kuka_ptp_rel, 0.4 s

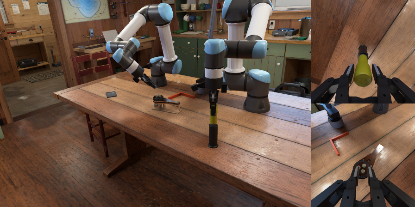R joints 12 15 101 86 60 -139, 443 -76 171, -53 40 -75, 60 80 0, 21. L joints -18 5 109 113 90 -78, 570 448 190, 0 0 -100, -86 -50 0, 45. Camera 1416 995 641, -63 -68 -38, -71 70 -8

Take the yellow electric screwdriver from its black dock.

R: PTP_REL {A1 -0.28, A2 -0.37, A3 0.32, A4 0.09, A5 0.20, A6 -0.24}
L: PTP_REL {A1 0.00, A2 -0.09, A3 -0.18, A4 -0.26, A5 0.00, A6 0.00}
L: GRIP(20.5)
